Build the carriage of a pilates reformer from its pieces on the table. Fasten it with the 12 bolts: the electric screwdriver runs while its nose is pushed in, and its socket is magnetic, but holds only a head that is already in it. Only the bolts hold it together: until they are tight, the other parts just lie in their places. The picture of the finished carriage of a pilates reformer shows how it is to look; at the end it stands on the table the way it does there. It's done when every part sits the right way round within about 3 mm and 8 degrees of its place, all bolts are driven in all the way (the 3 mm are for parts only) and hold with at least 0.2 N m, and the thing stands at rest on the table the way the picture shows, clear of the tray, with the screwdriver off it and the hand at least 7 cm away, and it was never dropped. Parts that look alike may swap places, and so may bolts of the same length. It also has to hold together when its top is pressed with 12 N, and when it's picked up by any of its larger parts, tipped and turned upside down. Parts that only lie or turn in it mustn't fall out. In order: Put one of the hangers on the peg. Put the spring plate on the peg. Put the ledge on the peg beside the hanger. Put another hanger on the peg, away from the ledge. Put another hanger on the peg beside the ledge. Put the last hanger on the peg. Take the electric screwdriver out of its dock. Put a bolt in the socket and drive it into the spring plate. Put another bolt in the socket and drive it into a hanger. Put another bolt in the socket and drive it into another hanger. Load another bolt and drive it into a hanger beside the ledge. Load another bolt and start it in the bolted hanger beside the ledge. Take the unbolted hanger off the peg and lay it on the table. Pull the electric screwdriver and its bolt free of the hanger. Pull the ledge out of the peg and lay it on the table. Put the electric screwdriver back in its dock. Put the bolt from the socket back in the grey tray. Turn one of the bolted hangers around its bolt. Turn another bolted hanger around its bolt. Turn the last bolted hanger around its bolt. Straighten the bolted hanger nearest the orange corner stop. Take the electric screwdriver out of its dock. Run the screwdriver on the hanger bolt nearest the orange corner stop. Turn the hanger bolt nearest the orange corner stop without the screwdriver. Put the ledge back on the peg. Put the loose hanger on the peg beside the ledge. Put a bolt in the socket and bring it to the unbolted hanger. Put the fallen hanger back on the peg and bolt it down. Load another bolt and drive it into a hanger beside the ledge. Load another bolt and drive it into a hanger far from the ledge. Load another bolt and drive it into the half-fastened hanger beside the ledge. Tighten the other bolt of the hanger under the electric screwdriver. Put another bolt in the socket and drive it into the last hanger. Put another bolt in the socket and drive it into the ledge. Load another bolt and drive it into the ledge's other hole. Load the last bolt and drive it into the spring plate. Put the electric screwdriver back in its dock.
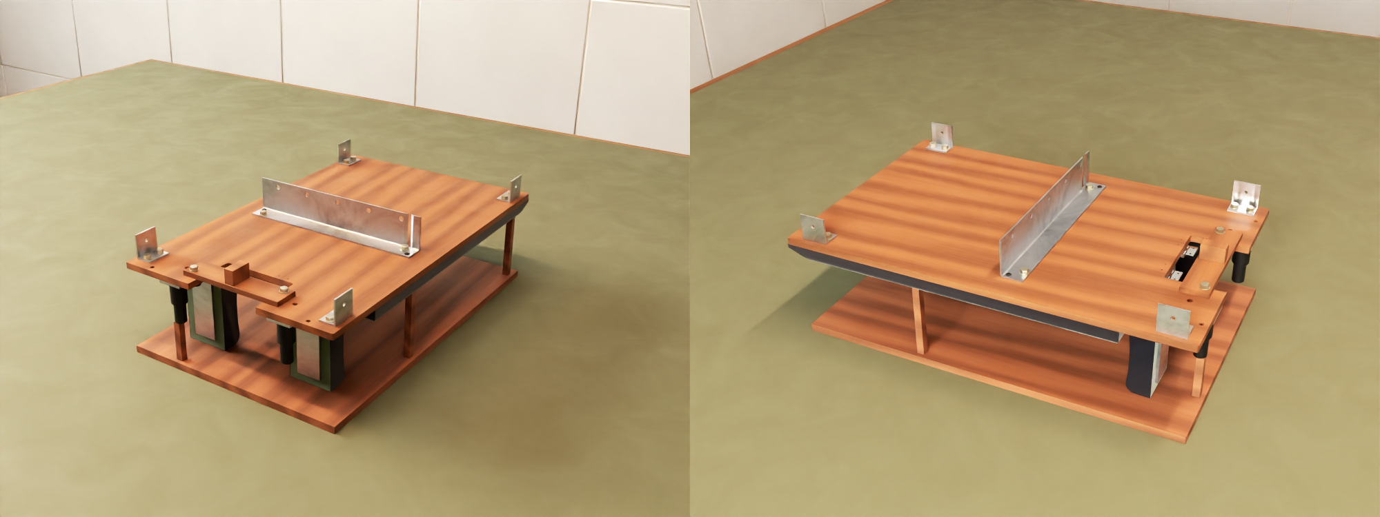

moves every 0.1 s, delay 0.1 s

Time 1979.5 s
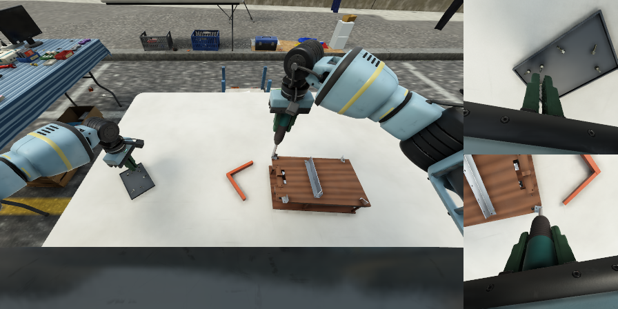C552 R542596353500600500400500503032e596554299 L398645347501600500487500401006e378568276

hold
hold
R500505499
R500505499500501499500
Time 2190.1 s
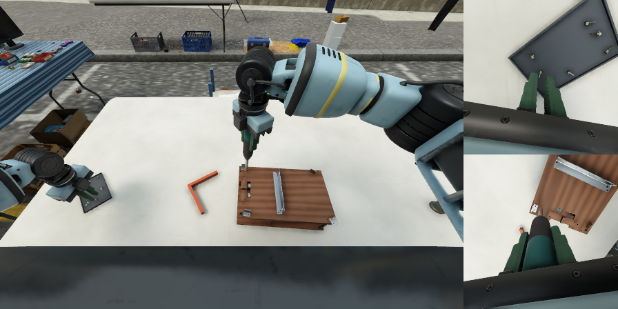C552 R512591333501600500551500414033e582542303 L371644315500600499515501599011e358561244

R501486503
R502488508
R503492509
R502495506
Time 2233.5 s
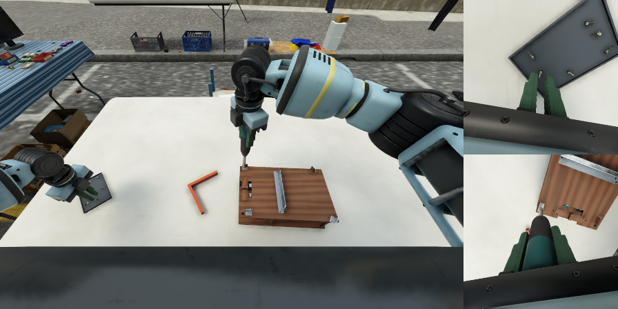C552 R510593338501600500546500411032e578548304 L371644315500600499515501599011e358561244

R500501500
R500502500
R500502500
hold
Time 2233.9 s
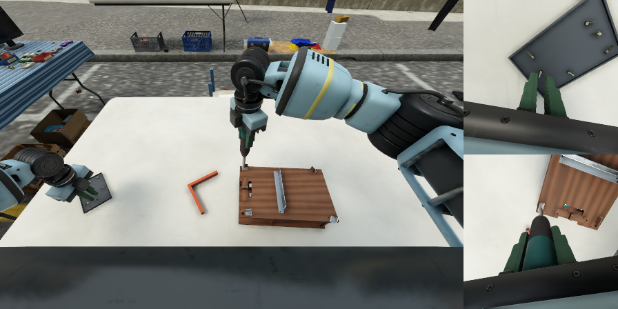C552 R510594338501600500546500411032e578548304 L371644315500600499515501599011e358561244

R500498500
hold
R500497500
hold
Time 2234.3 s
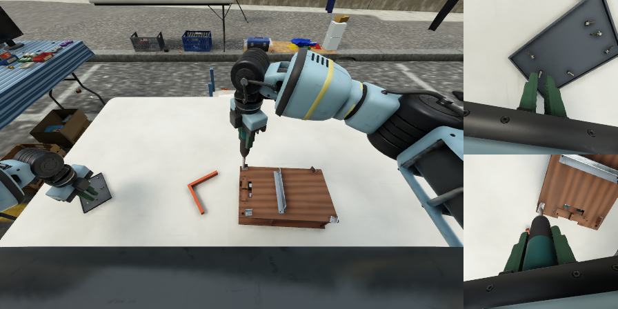C552 R510594338501600500546500411032e578548304 L371644315500600499515501599011e358561244

hold
hold
hold
hold
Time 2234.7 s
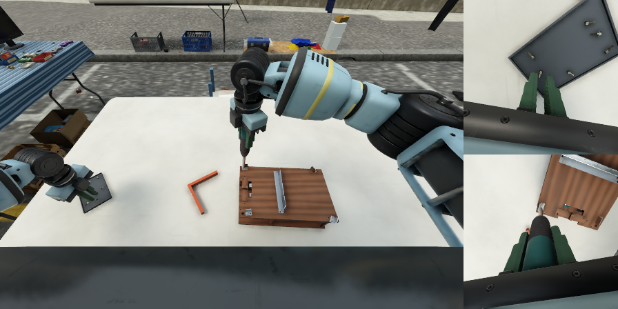C552 R510594338501600500546500411032e578548304 L371644315500600499515501599011e358561244

hold
hold
hold
R500501500
R500504500
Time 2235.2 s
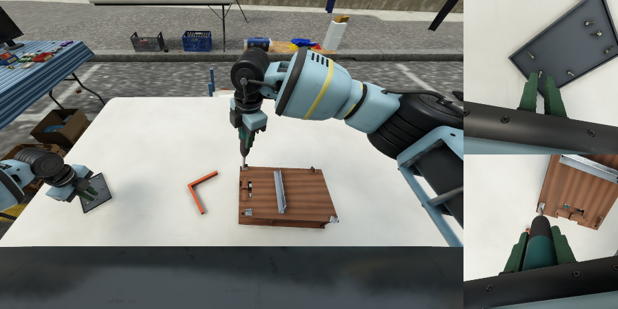C552 R510594338501600500546500411032e578548304 L371644315500600499515501599011e358561244

R500504500
hold
R500501500
R500499500
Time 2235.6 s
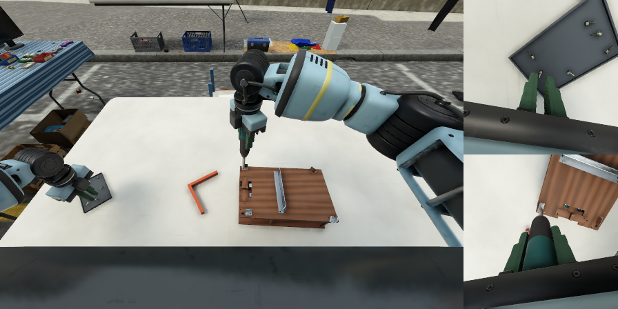C552 R510595338501600500546500411032e578549304 L370644315500600499515501599011e358561244

hold
hold
R501499500
hold
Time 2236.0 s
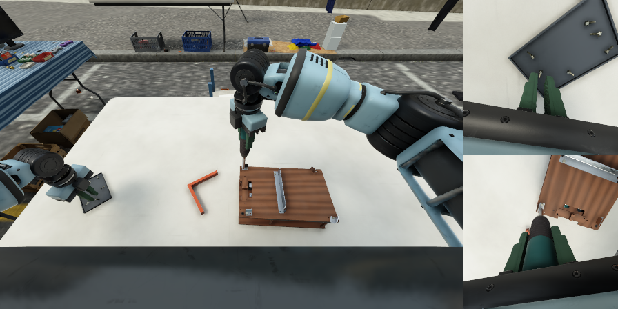C552 R510595338501600500546500411032e578548304 L371644315500600499515501599011e358561244

R500499500
hold
hold
hold
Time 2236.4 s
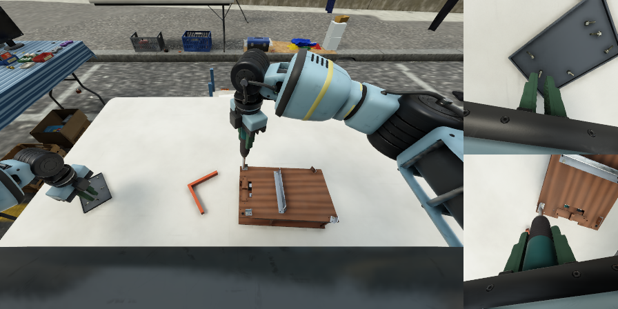C552 R510595338501600500546500411032e578548304 L370644315500600499515501599011e358561244

hold
hold
R500503500
R500509500
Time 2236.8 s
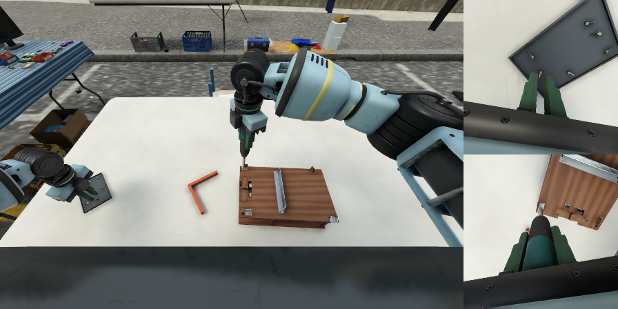C552 R510595338501600500546500411032e578548304 L370644315500600499515501599011e358561244

R500512500
R500507500
R500502500
R500499500500501500500
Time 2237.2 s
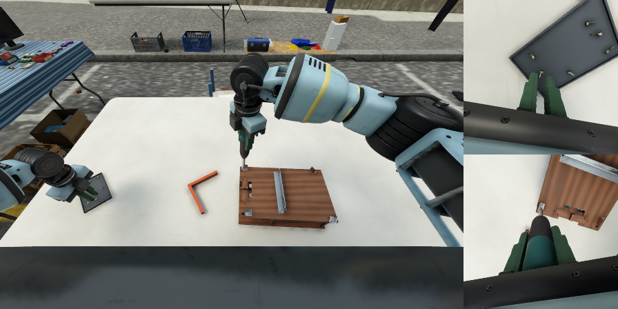C552 R510596338501600500546500411032e578549304 L370644315500600499515501599011e358561244

R500498500
hold
hold
hold
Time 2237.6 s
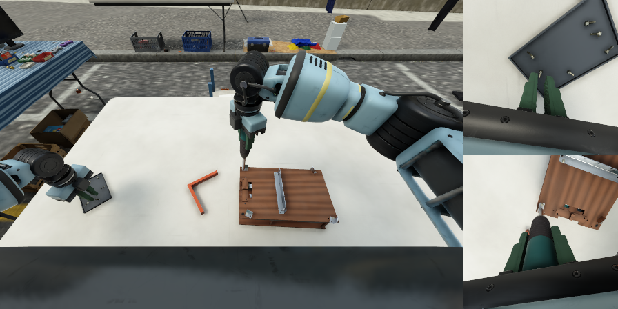C552 R510596337501600500545500411032e578549304 L371644315500600499515501599011e358561244

hold
hold
hold
hold
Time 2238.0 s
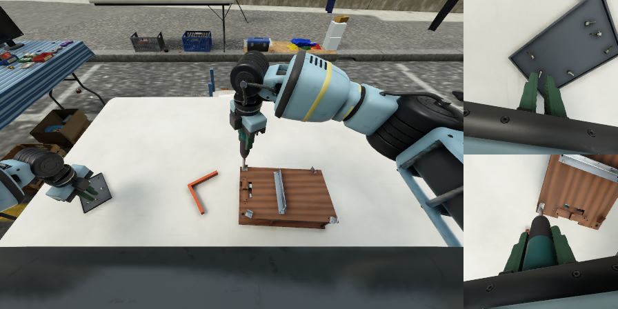C552 R510596337501600500545500411032e578549304 L371644315500600499515501599011e358561244

R500499501
R500497501
R500497500
hold
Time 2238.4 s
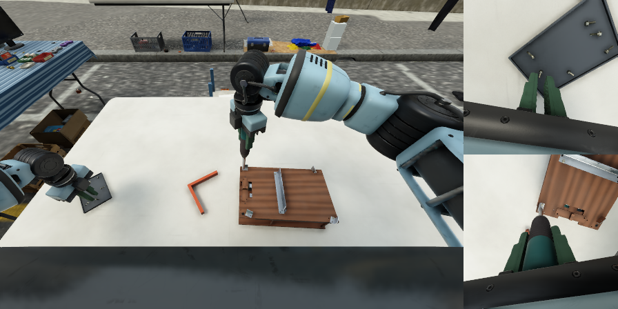C552 R510595338501600500545500411032e578549304 L371644315500600499515501599011e358561244

R500499500
hold
hold
hold
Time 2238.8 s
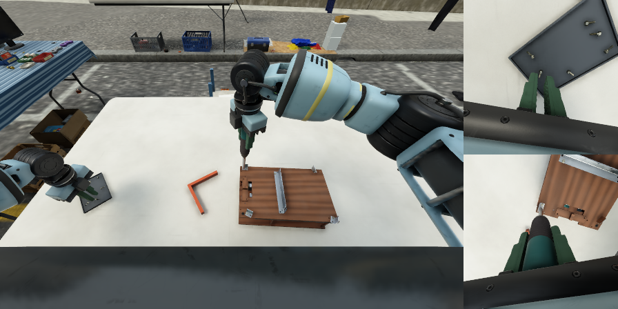C552 R510595338501600500545500411032e578548304 L370644315500600499515501599011e358561244

hold
hold
hold
hold
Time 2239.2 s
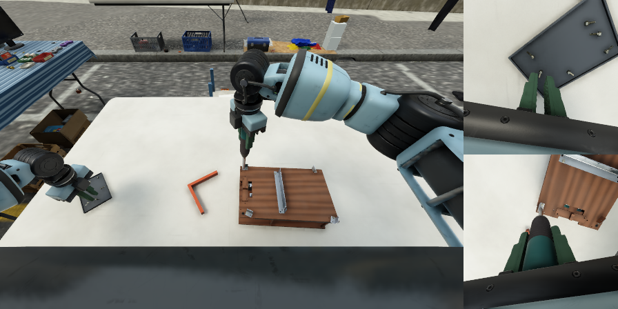C552 R510595338501600500545500411032e578548304 L370644315500600499515501599011e358561244

hold
hold
hold
hold
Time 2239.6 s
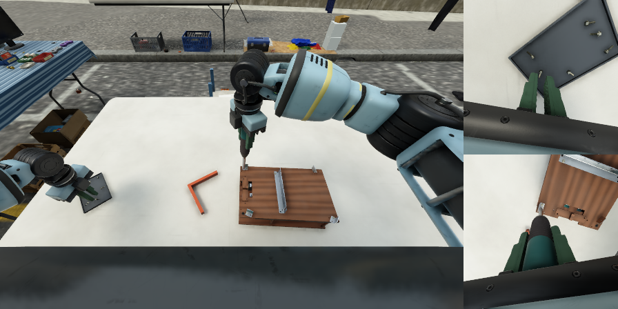C552 R510595338502600500545500411032e578548304 L370644315500600499515501599011e358561244

hold
hold
R500499500
hold
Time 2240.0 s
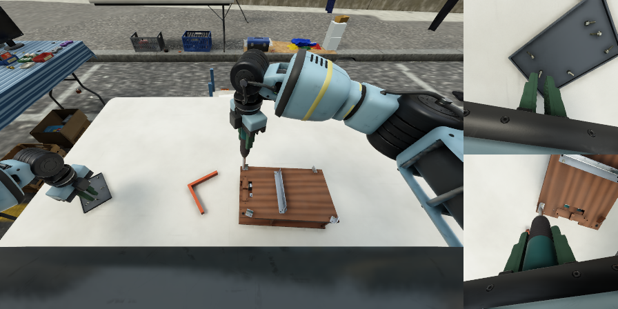C552 R510595338502600500545500411032e578548304 L371644315500600499515501599011e358561244

R500499500500501501500
hold
R499501500
R499507500500500500500
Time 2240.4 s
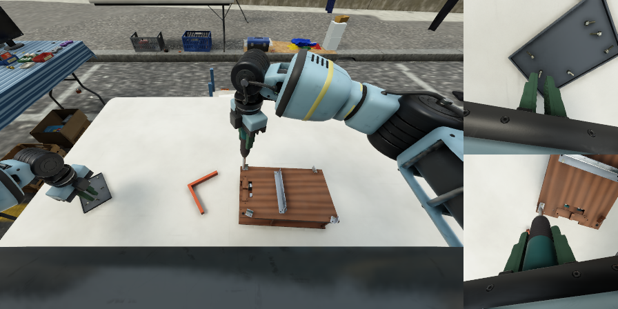C552 R510595338501600500544500410032e578548304 L371644315500600499515501599011e358561244

R499508499
R500501500
R500496500
R500497500
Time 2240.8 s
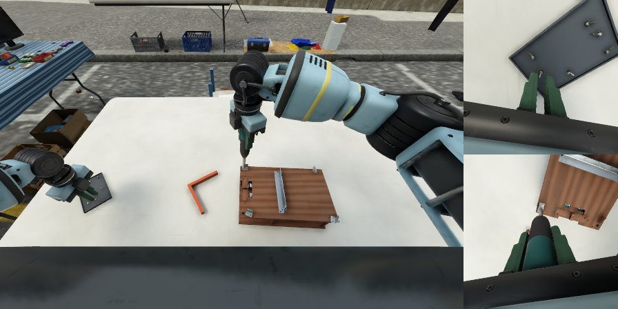C552 R510595338502600500544500410032e578548304 L370644315500600499515501599011e358561244

R500499500500501501500
hold
hold
R499499500
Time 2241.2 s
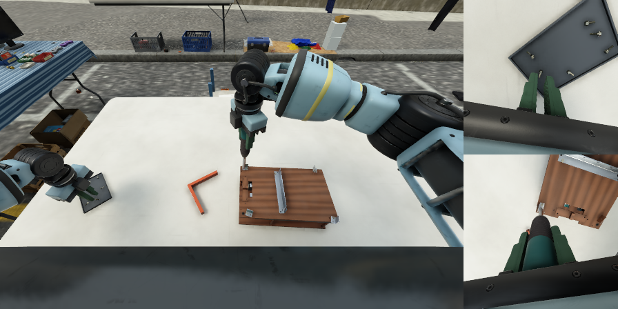C552 R510595338501600500544500410032e578548304 L371644315500600499515501599011e358561244

hold
hold
hold
R500498500
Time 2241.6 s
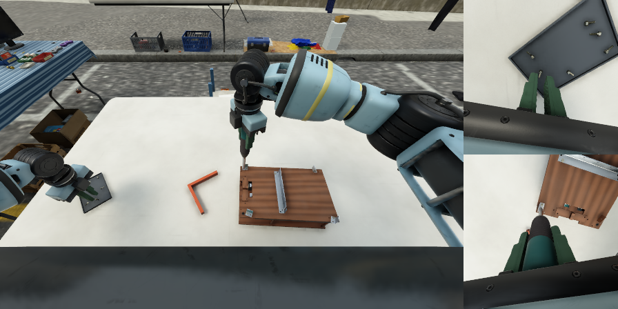C552 R510595338501600500544500410032e578548304 L371644315500600499515501599011e358561244

R501500500
R501505500
R500507499
R500502500
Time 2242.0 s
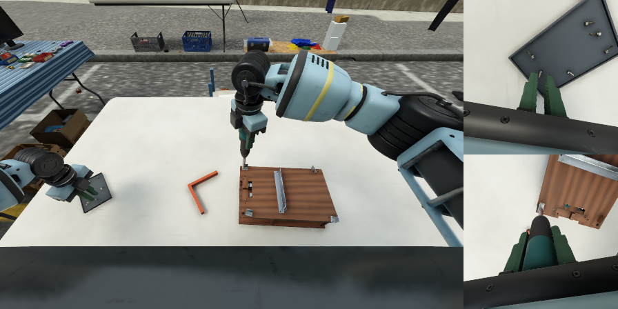C552 R510596338501600501544500410032e578549304 L371644315500600499515501599011e358561244

R500496500
R500497500499501500500
hold
hold
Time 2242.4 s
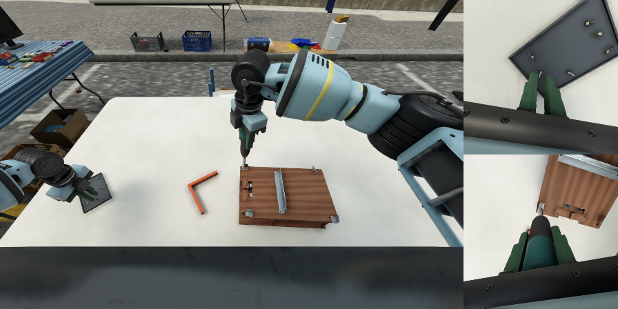C552 R510595337501600500543500410032e578549304 L371644315500600499515501599011e358561244

hold
hold
hold
hold
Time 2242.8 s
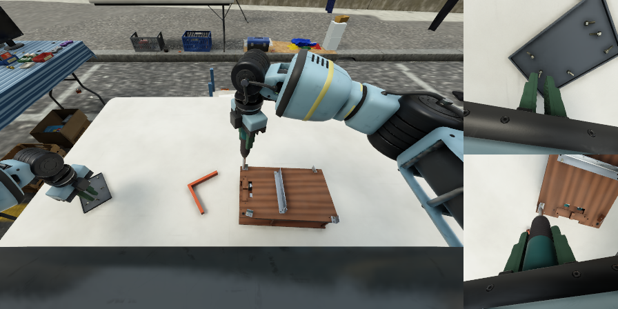C552 R510595338501600500543500410032e578549304 L371644315500600499515501599011e358561244

hold
hold
R500500500
R500504500
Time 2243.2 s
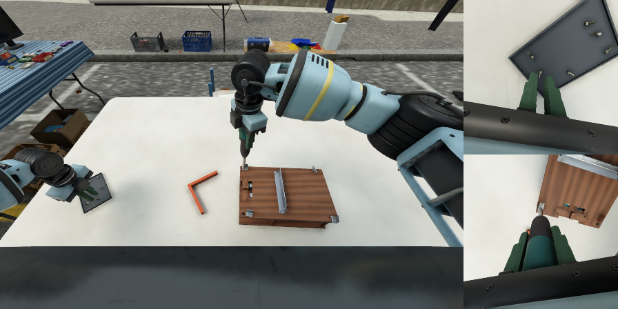C552 R510595338501600500543500410032e578549304 L370644315500600499515501599011e358561244

R500508500500501500500
R500504500
R500497500
R500497500
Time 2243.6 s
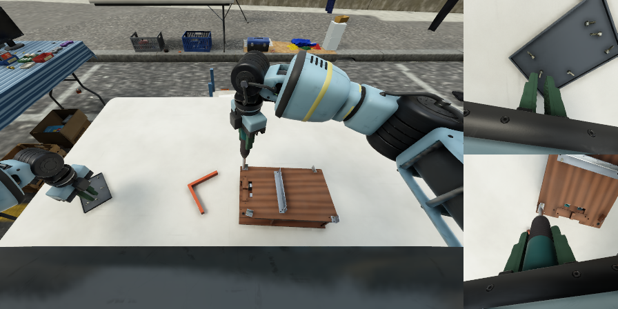C552 R510595338501600500542500409032e578549304 L370644315500600499515501599011e358561244

R500499500
hold
hold
hold
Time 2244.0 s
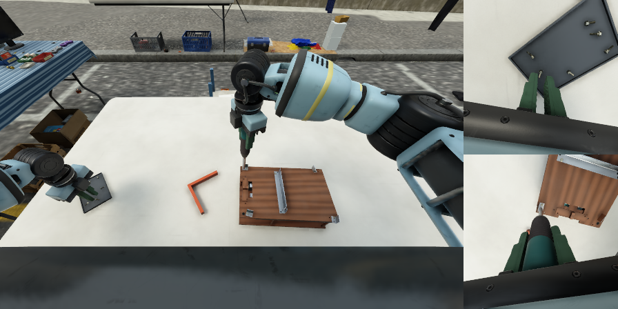C552 R510595338501600500542499409032e578549304 L371644315500600499515501599011e358561244

hold
hold
hold
hold
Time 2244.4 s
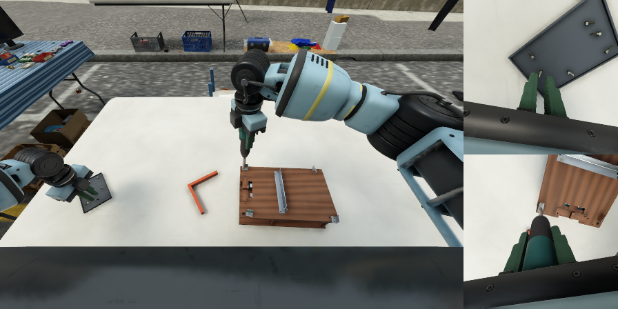C552 R510595338501600500542499409032e578549304 L371644315500600499515501599011e358561244

hold
R500503500
R500508499501501500500
R501504499
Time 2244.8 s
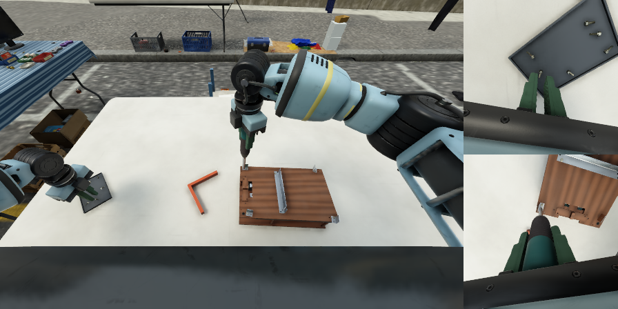C552 R510596337501600500542500409032e578549304 L370644315500600499515500599011e358561244

R501497500
R501497501
hold
R500499500
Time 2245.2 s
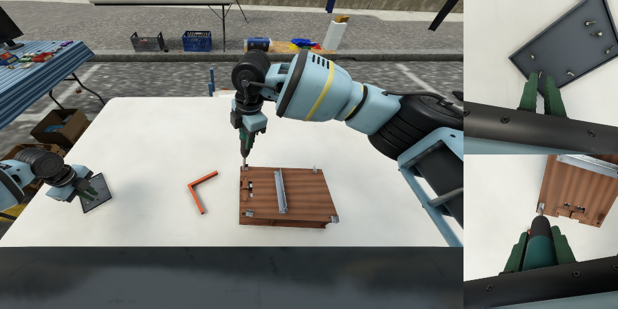C552 R510595337501600500541500409032e578549304 L371644315500600499515501599011e358561244

hold
R500499500500500500500
hold
hold
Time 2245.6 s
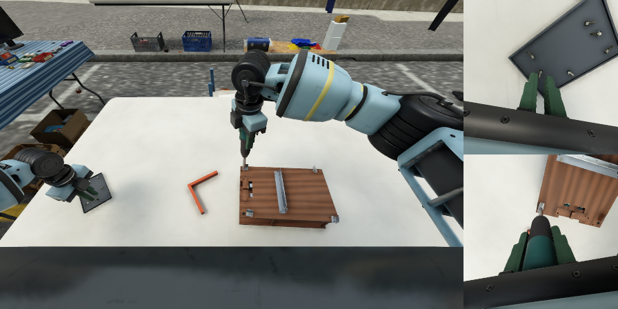C552 R510595338501600500541500409032e578549304 L371644315500600499515501599011e358561244

hold
hold
hold
hold
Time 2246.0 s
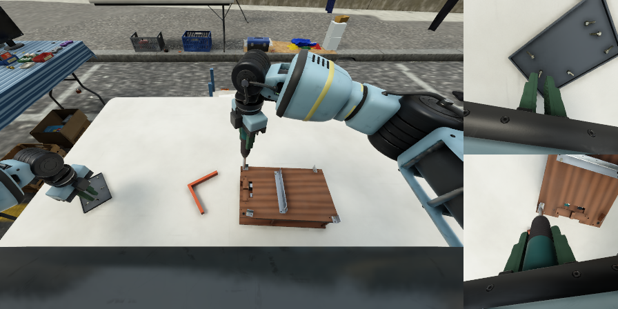C552 R510595337501600500541500409032e578549304 L370644315500600499515501599011e358561244

hold
hold
hold
hold
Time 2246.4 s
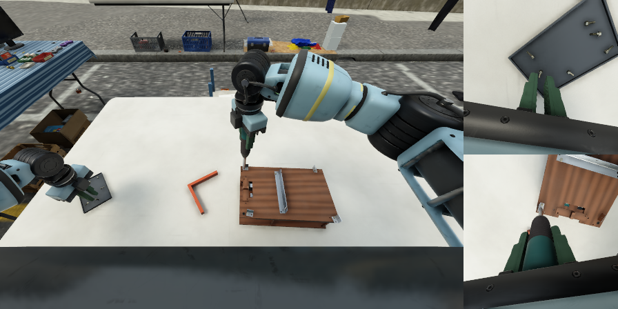C552 R510595337501600500541500409032e578549304 L371644315500600499515501599011e358561244

hold
hold
hold
hold
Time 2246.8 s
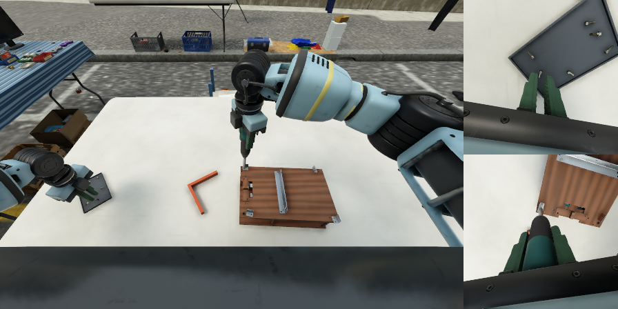C552 R510595337501600500541500409032e578549304 L370644315500600499515501599011e358561244

hold
hold
hold
hold
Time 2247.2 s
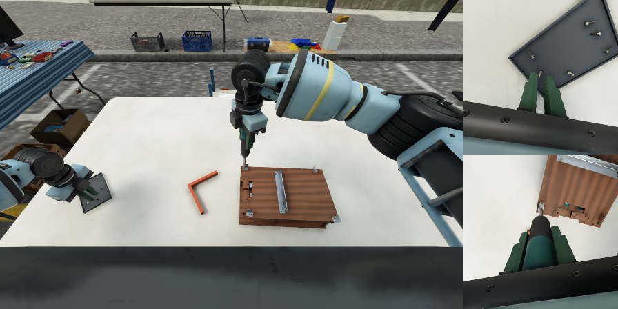C552 R510595337501600500541500409032e578549304 L371644315500600499515501599011e358561244

hold
hold
hold
hold
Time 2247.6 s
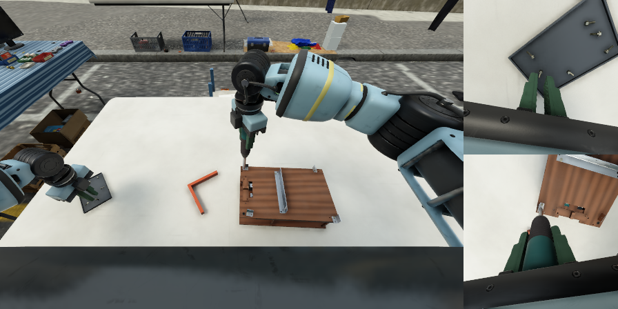C552 R510595337501600500541500409032e578549304 L371644315500600499515501599011e358561244

hold
hold
hold
hold
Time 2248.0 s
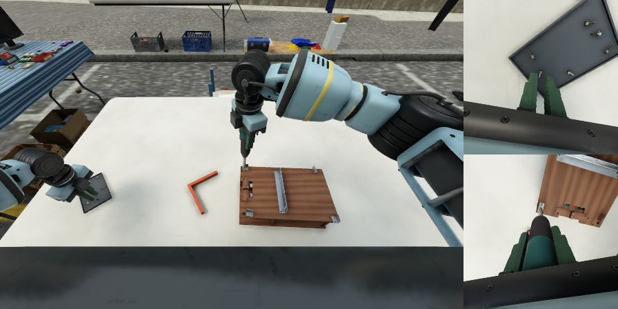C552 R510595337501600500541500409032e578549304 L371644315500600499515501599011e358561244

hold
hold
hold
hold
